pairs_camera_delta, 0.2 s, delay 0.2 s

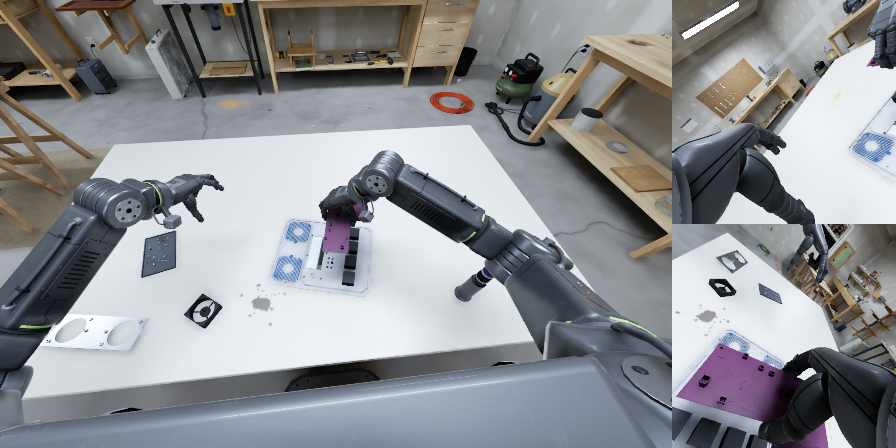R 10 -12 626, 7 58 81, -92 -27 28, 60, tips 13 5 104, 19 76 106, 5 79 105, -9 36 47, -18 35 43. L -309 -52 586, 8 37 93, -32 89 -32, 77, tips 12 5 105, 20 -84 105, 5 -84 105, -8 -34 56, -18 -32 50. Base. Head -6 54. Camera 1450, 0 -59 -81

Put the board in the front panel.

R: position x=+1 y=+0 z=+0 rotation rx=+0.0 ry=-0.1 rz=+0.1 grip=-15 thumb thumb_x=+1 thumb_y=+8 thumb_z=+0 index index_x=-1 index_y=-6 index_z=+0 middle middle_x=+0 middle_y=-1 middle_z=+0 ring ring_x=+0 ring_y=+0 ring_z=+0 little little_x=+0 little_y=+0 little_z=+0 | L: position x=+1 y=+0 z=+0 rotation rx=+0.0 ry=-0.1 rz=+0.1 grip=-1 thumb thumb_x=+0 thumb_y=+1 thumb_z=+0 index index_x=+0 index_y=+1 index_z=-1 middle middle_x=+0 middle_y=+0 middle_z=+0 ring ring_x=+0 ring_y=+0 ring_z=-1 little little_x=+1 little_y=+0 little_z=-1 | base forward=+0 left=+65 turn_left=+0.0 | head pan=+0.0 tilt=+0.1
